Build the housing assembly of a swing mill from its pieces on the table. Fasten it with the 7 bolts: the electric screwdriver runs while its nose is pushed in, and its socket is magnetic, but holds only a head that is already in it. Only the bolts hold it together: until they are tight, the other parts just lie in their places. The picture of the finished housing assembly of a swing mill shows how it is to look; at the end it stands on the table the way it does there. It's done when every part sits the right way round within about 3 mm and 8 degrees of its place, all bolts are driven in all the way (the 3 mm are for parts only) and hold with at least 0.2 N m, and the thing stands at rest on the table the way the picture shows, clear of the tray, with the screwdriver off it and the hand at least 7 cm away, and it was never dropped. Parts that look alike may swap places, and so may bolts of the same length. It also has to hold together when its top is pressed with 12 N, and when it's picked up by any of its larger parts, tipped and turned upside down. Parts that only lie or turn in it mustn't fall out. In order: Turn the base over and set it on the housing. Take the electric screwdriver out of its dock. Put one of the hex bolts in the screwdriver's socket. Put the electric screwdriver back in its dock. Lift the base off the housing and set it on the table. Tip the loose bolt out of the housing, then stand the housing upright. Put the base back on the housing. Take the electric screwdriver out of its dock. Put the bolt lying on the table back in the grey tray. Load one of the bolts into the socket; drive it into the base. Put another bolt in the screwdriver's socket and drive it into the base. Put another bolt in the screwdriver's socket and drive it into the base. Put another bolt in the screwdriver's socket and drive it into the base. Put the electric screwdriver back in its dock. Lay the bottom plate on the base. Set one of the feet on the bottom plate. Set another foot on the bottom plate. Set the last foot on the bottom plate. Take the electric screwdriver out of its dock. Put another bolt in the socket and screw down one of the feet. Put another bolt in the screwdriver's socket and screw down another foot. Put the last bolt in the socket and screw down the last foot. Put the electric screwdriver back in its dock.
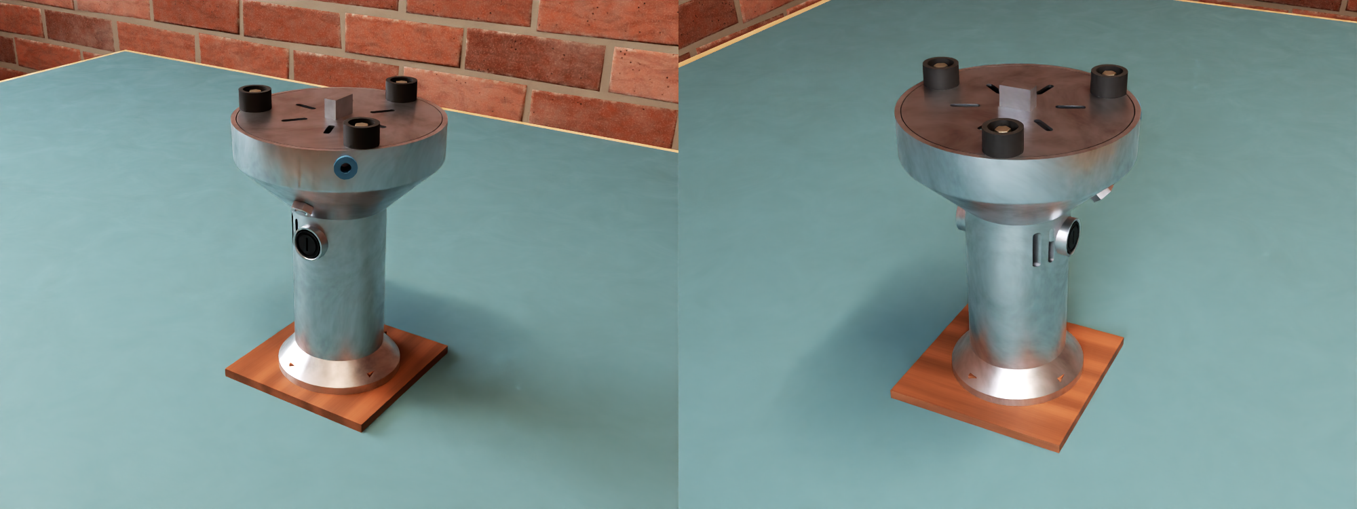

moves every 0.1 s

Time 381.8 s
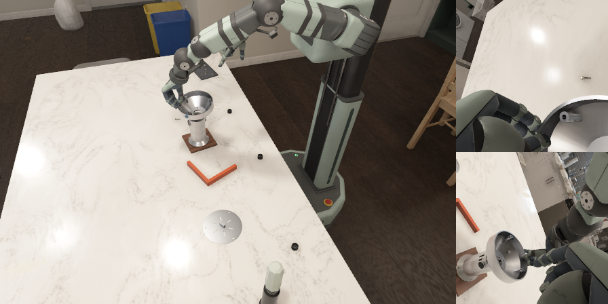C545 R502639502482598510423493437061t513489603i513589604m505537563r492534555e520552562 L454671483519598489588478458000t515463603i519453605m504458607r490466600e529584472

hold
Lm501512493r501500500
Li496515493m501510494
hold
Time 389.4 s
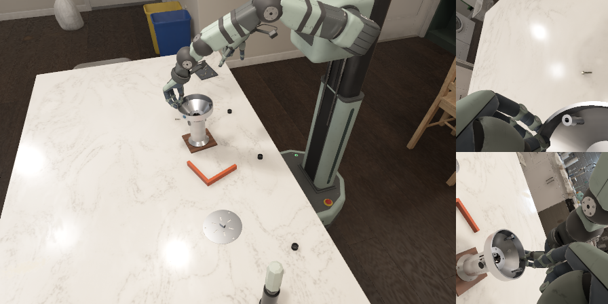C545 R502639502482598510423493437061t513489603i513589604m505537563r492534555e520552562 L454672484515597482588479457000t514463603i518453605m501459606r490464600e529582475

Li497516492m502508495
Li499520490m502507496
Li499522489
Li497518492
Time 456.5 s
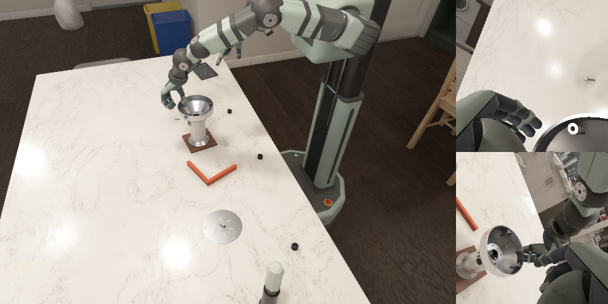C545 R498640507484599506423492437061t513489603i513589604m505537563r492534555e515554571 L453672484523597494592476468029t513482605i517440606m504440606r490439602e528585473

R475505535493500496500 L500493501
R474506538492500496500 L501493501
R474505539492499495500 L502491500
R474505539492499495500e496539574 L503490500
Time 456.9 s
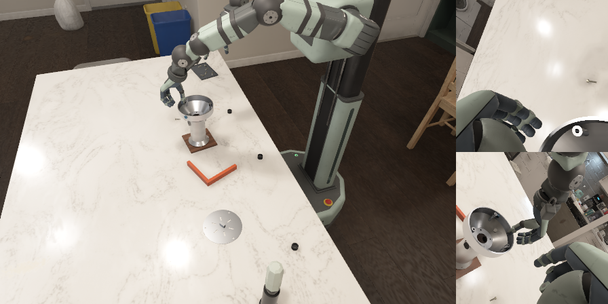C545 R487643523492599495423490437061t513489603i513589604m505537563r492534555e508564600 L453669484523597494592476468029t513482605i517440606m504440606r490439602e529583473

R471504540492500496500 L502490500
R470504541492500496500 L501490499
R470503541491499496500 L501491499
R471503540492499496500 L502492499
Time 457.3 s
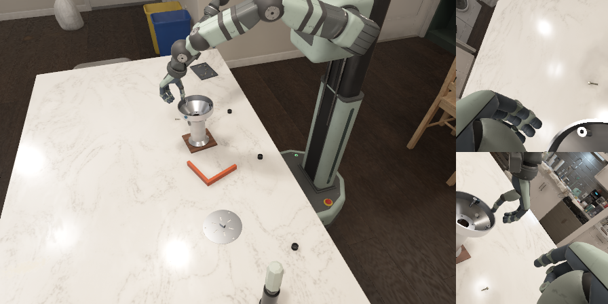C545 R473645541499598481422487438061t513489603i513589604m505537563r492534555e514581629 L453665484523597494592476468029t513482605i517440606m504440606r490439602e530581473

R472503540492500496500 L502492499
R474504540492500495500 L501493498
R476504540492499495500 L501494499
R477503540492499496500 L501494499
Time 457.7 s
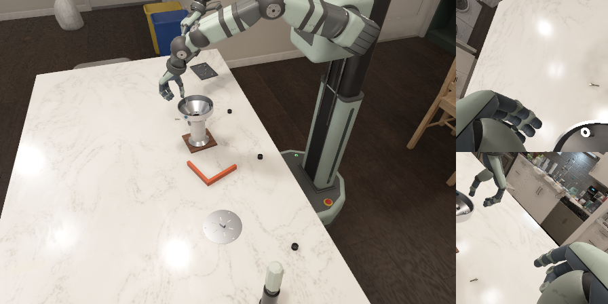C545 R462647556505595471422486439061t513489603i513589604m505537563r492534555e522593641 L453663484523597494592476468029t513482605i517440606m504440606r490439602e530579473

R478502538493500497500 L502494499
R480502532494500497500 L503495499
R484503524495500497500 L503496499
R487503517496500498500 L501496499
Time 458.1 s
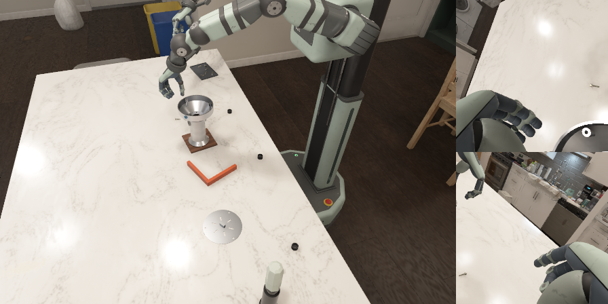C545 R452648572511591460421483440061t513489603i513589604m505537563r492534555e525597643 L453660484523597494592476468029t513482605i517440606m504440606r490439602e531578473

R491502513497500499500 L501497500
R495500509498500499500 L502497500
R498499505499500499500
hold
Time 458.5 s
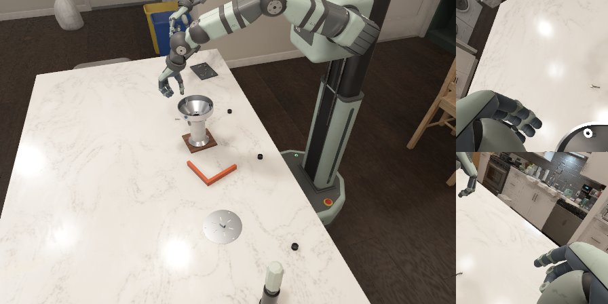C545 R448649577513589456421483441061t513489603i513589604m505537563r492534555e524597643 L453659484523597494592476468029t513482605i517440606m504440606r490439602e531577473

hold
hold
hold
hold
B499503500
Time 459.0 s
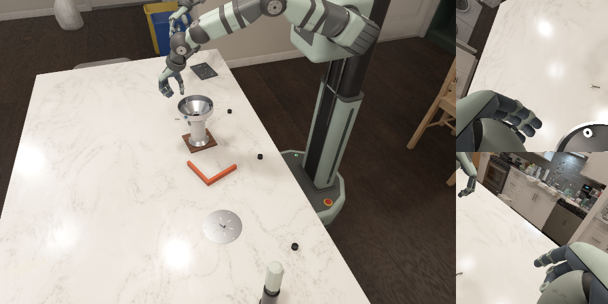C545 R448649577513589456421483441061t513489603i513589604m505537563r492534555e524597643 L453659484523597494592476468029t513482605i517440606m504440606r490439602e531578473

B498511500
B496521500
B493530501
B491539501
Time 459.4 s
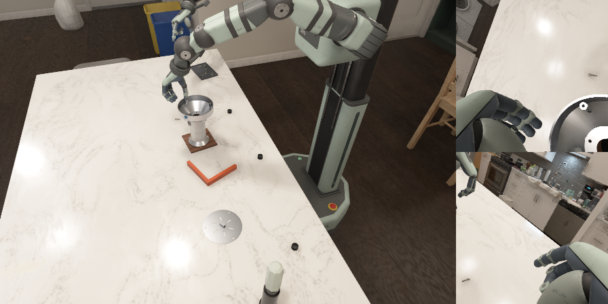C545 R453649568513589456421483441061t513489603i513589604m505537563r492534555e528597635 L458660475523597494592476468029t513482605i517440606m504440606r490439602e536577465

B489546501
B488553500
B487558501
B486561501
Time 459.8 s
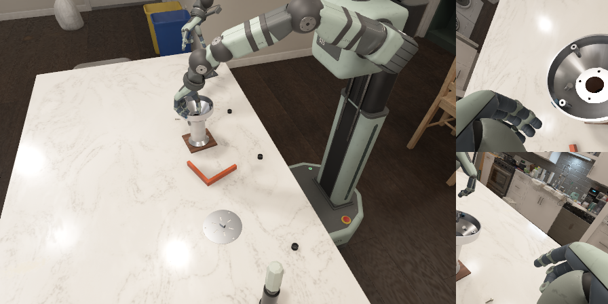C545 R466649546513589457421483441061t513489603i513589604m505537563r492534555e540597615 L471659453523597494592476468029t513482605i517440606m504440606r490439602e548577445

B485563501
B485564501
R502499500 B486564501
B486562501
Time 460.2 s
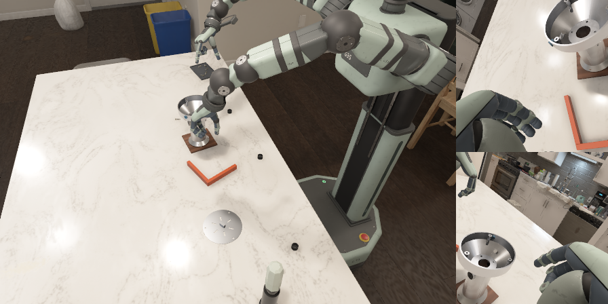C545 R481649520513589457422483440061t513489603i513589604m505537563r492534555e555597590 L487659427523597494592476469029t513482605i517440606m504440606r490439602e563577420

B487559501
B488553501
B489547501
B491539501
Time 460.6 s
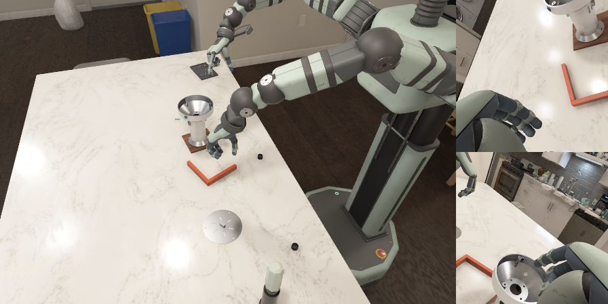C545 R492649501513589457422483440061t513489603i513589604m505537563r492534555e567597568 L498659408523597494592476469029t513482605i517440606m504440606r490439602e576578399

B493532500
B495522500
B497512500
hold
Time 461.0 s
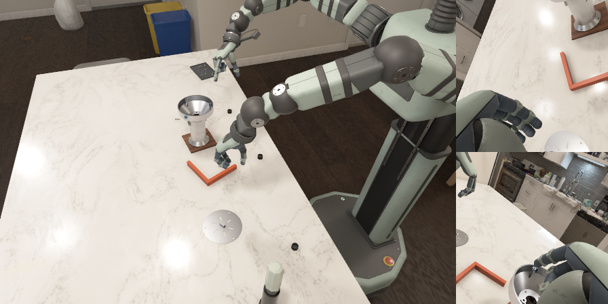C545 R498649492513589457422483440061t513489603i513589604m505537563r492534555e573597559 L504659399523597495592476469029t513482605i517440606m504440606r490439602e582578389

hold
hold
hold
hold
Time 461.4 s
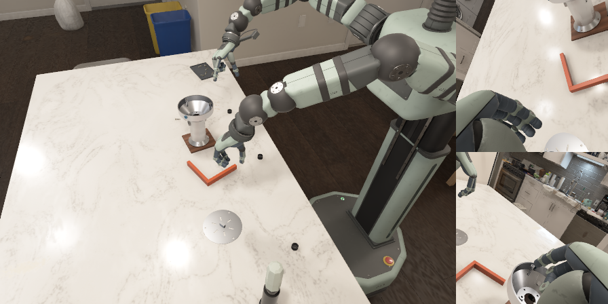C545 R497649493514589457422483440061t513489603i513589604m505537563r492534555e573597559 L503659400523597494592476469029t513482605i517440606m504440606r490439602e581578390

hold
hold
hold
hold
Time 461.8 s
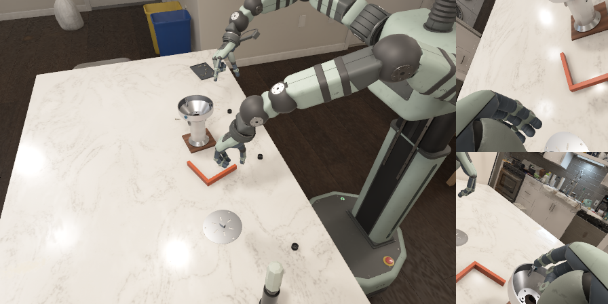C545 R498649493513589457422483440061t513489603i513589604m505537563r492534555e573597559 L503659400523597494592476469029t513482605i517440606m504440606r490439602e582578389

hold
hold
hold
hold
hold
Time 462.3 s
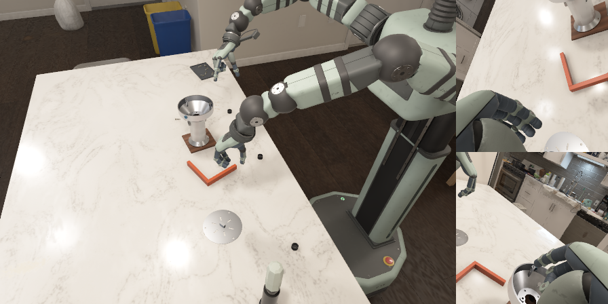C545 R498649492513589457422483440061t513489603i513589604m505537563r492534555e573597559 L504659400523597494592476469029t513482605i517440606m504440606r490439602e582578389

hold
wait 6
L503499498501500500500t499501500
L508500494505500500500t499504500i501496500m500496500r500496500
L514500489510500500500t500507500i501492500m500492500r500492500
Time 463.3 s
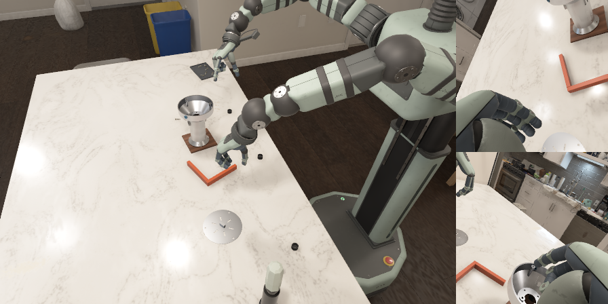C545 R498649493513589457422483440061t513489603i513589604m505537563r492534555e573597559 L505660398523597499592478468033t512484605i517438606m504438606r490437602e582577387

L521500483516501499500t500510500i500490500m500490500r500490500
L527501478521501499500t500512500i500489500m500489500r500489500
L529504476525499500500t500512500i500489500m500489500r500489500
L530506474527497500500t500512500i500488500m500488500r500489500
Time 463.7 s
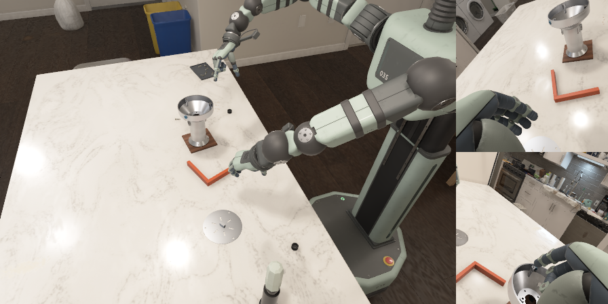C545 R498649492513589457422483440061t513489603i513589604m505537563r492534555e573597559 L515660391524594526592487462056t512495605i518426606m504426606r490426602e589578366

L528505472528495500500t500512500i500490500m500488500r500491500
L525503471528494501500t500510499i500492500m500490500r500490500
L524503471527492502500i500494499
L524504470526489502500i500497499r500495500
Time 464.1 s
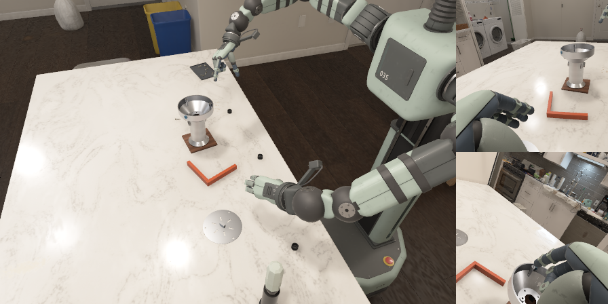C545 R498649492513589457422483440061t513489603i513589604m505537563r492534555e573597559 L526662380517575564595504470081t512507604i518415606m504414606r489414602e602591344

L523505471525488503500
L522507470524486503500
L520508470523484503500
L519508469522482504500
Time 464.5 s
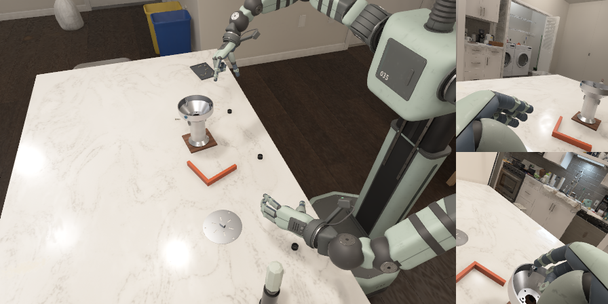C545 R498649492513589457422483440061t513489603i513589604m505537563r492534555e573597559 L535664366494543590599516499081t512508604i518413605m504413606r489412602e617608332

L517507468520481504500
L515507469519480504500
L515507470517478504500
L514506470515477504500
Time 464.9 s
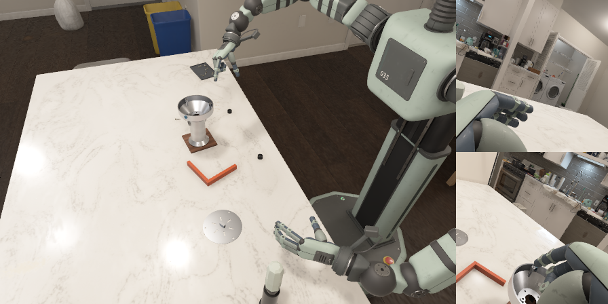C545 R498649492513589457422483440061t513489603i513589604m505537563r492534555e573597559 L540666353467519592594518530081t512508604i518413605m504413606r489412602e630622328

L511506469514476505500
L509508467512475505500
L508508467510474505500
L506508469508474506500
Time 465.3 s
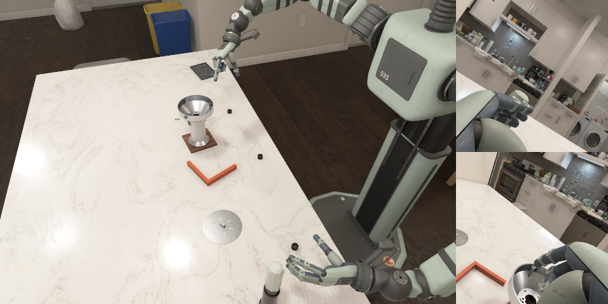C545 R498649492513589457422483440061t513489603i513589604m505537563r492534555e572597559 L544669336430497571570516570081t512508604i518413605m504413606r489412602e637630329

L503508468506474506500
L499508467504475506500
L496508469502477506500
L492506475501481505500
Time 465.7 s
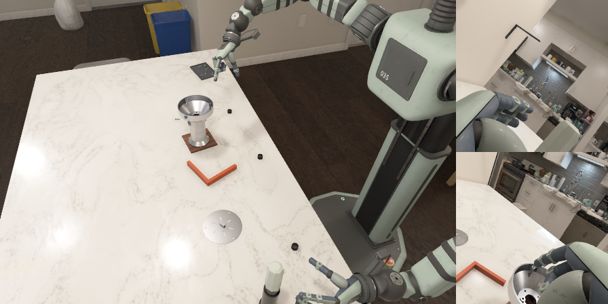C545 R498649492513589457422483440061t513489603i513589604m505537563r492534555e572597559 L542673320410487541539516591081t512508604i518413605m504413606r489412602e635639333

L487503486500487503500
L484500497500493501500
L485498503
L489498505
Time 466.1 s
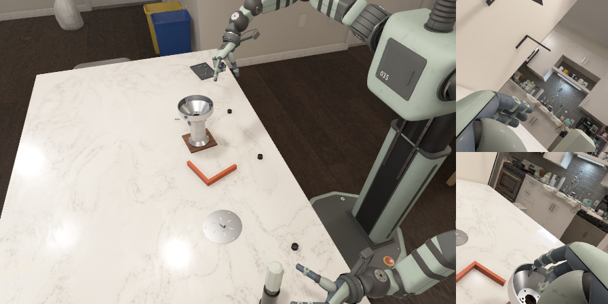C545 R498649492513589457422483440061t513489603i513589604m505537563r492534555e572597559 L536673318407485533530517594081t512508604i518413605m504413606r489412602e630643336

L495499503
L499499501
hold
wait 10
L497499503r500501500
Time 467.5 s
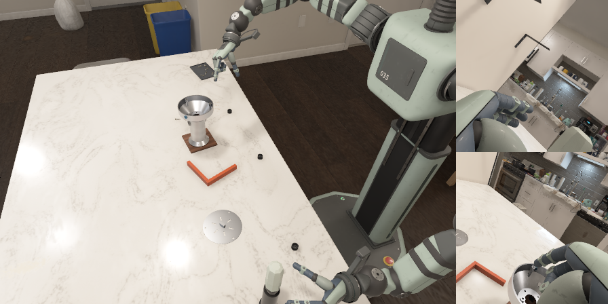C545 R498649492513589457422483440061t513489603i513589604m505537563r492534555e573597559 L535673319407485533530517594081t512508604i518413605m504413606r489412602e629643337

L490498506
L483496510t500499500i500501500m500501499
L479495512
L477496512t500498501i500502501m500502500r500502500
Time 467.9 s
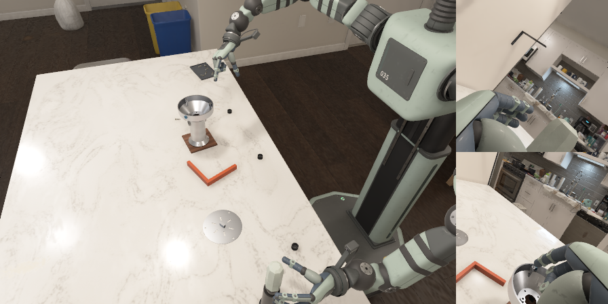C545 R498649492513589457422483440061t513489603i513589604m505537563r492534555e572597559 L528672323407485533530517594081t512508604i518414605m504414605r489413602e625643339

L477495511500499501500
L478495510t500495500i500505500m500504500r500504500
L481497509500500500500t500496501i500502500m500501500r500505500
L485498507t500487502i500506501m500503500r500505500
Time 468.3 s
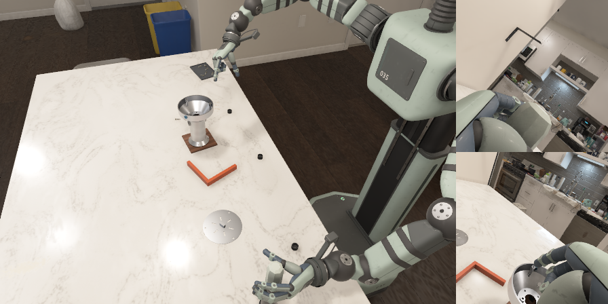C545 R498649492513589457422483440061t513489603i513589604m505537563r492534555e573597559 L517670327407485532530517594075t513505604i518418606m504417605r490417602e618645343

L489497505t501475502i499511502m500506500
L494498503t502462497i499521502m500511500r500502500
Lt502468495i499518501m500510500
Lt502477492i500515498m500512499r500501500
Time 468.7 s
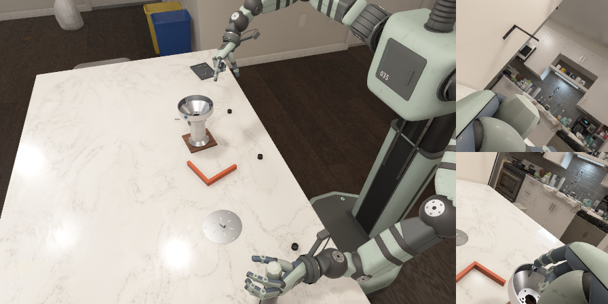C545 R498649492513589457422483440061t513489603i513589604m505537563r492534555e573597559 L514670328407485532530517594036t514476606i517432608m504424605r490420602e616645345

Lt499520500i501495498m500505500r500511500
Lt498534501i501488497m500499500r500507500
Lt498537501i501480497m500493500r500501500
Lt500514500i500495499
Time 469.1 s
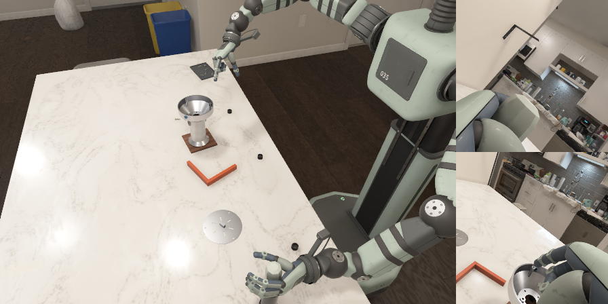C545 R498649492513589457422483440061t513489603i513589604m505537563r492534555e573597559 L514670328407485532530517594052t513493604i518427605m504428605r490427602e616645345

L500499501t505493500i500521494m500508497r500502500
Lt510470497i500542476m500529485r500522494
Lt513459489i500536457m501540461r502543472
Lt509464486i500518456m501529456r502539454
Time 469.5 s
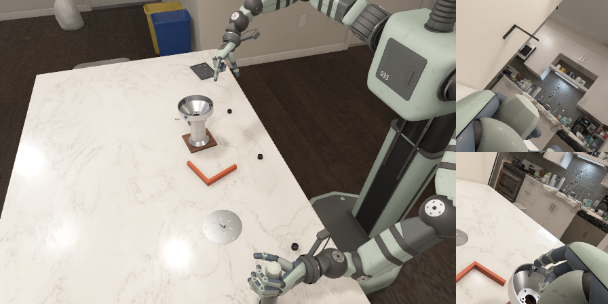C545 R498649492513589457422483440061t513489603i513589604m505537563r492534555e573597559 L514670328407485532530517594002t522473602i518463583m504454590r490447595e615645345

Lt505473485i500502473m501513467r502521455
Lt504484488i500499486
Lt503487488i500499486m500501488r500499484
Lt503490492i500498485m500500487r500498484
